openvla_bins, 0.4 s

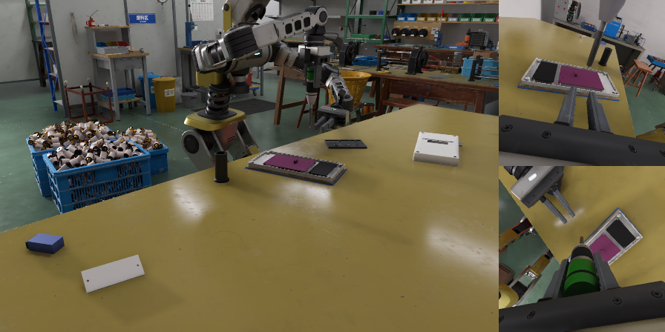R 210 -277 1342, 1 94 35, 47 31 -83, 37. L 257 -141 1452, -59 50 -64, -80 -25 54, 18. Base. Camera 490, 0 -93 -36

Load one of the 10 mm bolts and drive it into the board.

75 147 98 128 128 128 63 159 121 161 207 160 122 42 128 128 128
